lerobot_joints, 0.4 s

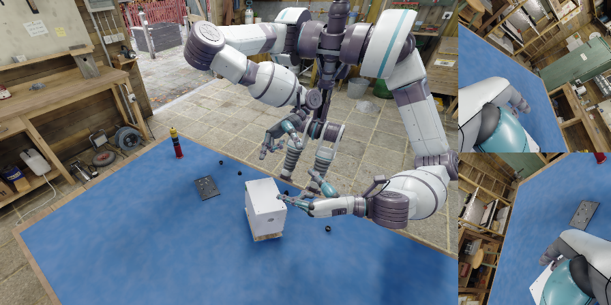R joints 109 13 -128 144 -149 110 71, 467 12 347, 84 47 -27, 30 -81 -51, 85, tips 21 -13 152, 22 130 153, 8 54 93. L joints 17 38 -12 109 105 -59 34, 541 118 300, -36 -93 -11, -92 33 23, 85, tips 22 14 152, 21 -129 153, 8 -55 93. Torso joints 559. Base. Camera 1039 244 843, -60 -49 -64, -60 80 -5
{"right_j1.pos": 108.7, "right_j2.pos": 12.7, "right_j3.pos": -127.8, "right_j4.pos": 143.9, "right_j5.pos": -149.1, "right_j6.pos": 110.1, "right_j7.pos": 70.6, "right_grip.pos": 71, "right_thumb_x.pos": 21.4, "right_thumb_y.pos": -13.4, "right_thumb_z.pos": 151.6, "right_index_x.pos": 21.7, "right_index_y.pos": 129.7, "right_index_z.pos": 152.7, "right_middle_x.pos": 8.0, "right_middle_y.pos": 54.4, "right_middle_z.pos": 93.2, "left_j1.pos": 17.0, "left_j2.pos": 38.4, "left_j3.pos": -11.9, "left_j4.pos": 109.2, "left_j5.pos": 104.8, "left_j6.pos": -59.2, "left_j7.pos": 34.0, "left_grip.pos": 72, "left_thumb_x.pos": 21.9, "left_thumb_y.pos": 13.7, "left_thumb_z.pos": 151.8, "left_index_x.pos": 21.4, "left_index_y.pos": -129.4, "left_index_z.pos": 152.7, "left_middle_x.pos": 8.2, "left_middle_y.pos": -54.6, "left_middle_z.pos": 93.1, "t1.pos": 559.5, "forward.pos": 0.0, "left.pos": 0.0, "turn_left.pos": 0.0}

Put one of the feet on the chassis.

{"right_j1.pos": 108.6, "right_j2.pos": 12.6, "right_j3.pos": -127.8, "right_j4.pos": 144.0, "right_j5.pos": -149.0, "right_j6.pos": 110.3, "right_j7.pos": 70.7, "right_grip.pos": 72, "right_thumb_x.pos": 21.3, "right_thumb_y.pos": -13.5, "right_thumb_z.pos": 151.5, "right_index_x.pos": 21.6, "right_index_y.pos": 129.6, "right_index_z.pos": 152.8, "right_middle_x.pos": 8.2, "right_middle_y.pos": 54.4, "right_middle_z.pos": 93.8, "left_j1.pos": 15.6, "left_j2.pos": 42.7, "left_j3.pos": -12.6, "left_j4.pos": 111.9, "left_j5.pos": 98.5, "left_j6.pos": -58.4, "left_j7.pos": 34.0, "left_grip.pos": 50, "left_thumb_x.pos": 21.5, "left_thumb_y.pos": -3.7, "left_thumb_z.pos": 153.0, "left_index_x.pos": 21.5, "left_index_y.pos": -110.0, "left_index_z.pos": 154.5, "left_middle_x.pos": 8.7, "left_middle_y.pos": -54.7, "left_middle_z.pos": 92.5, "t1.pos": 559.5, "forward.pos": -0.1, "left.pos": 0.0, "turn_left.pos": 0.0}
